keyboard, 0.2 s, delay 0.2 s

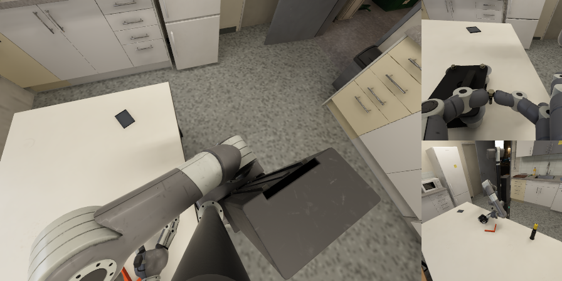R -238 664 -90, -24 39 89, 97 1 26, 7, tips 0 -17 158, 30 105 172, 0 13 160, -30 95 176. Base. Head -30 68. Camera 758, 0 93 37, 100 0 0

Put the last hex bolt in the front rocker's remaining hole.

> a13 f4 s3 x7
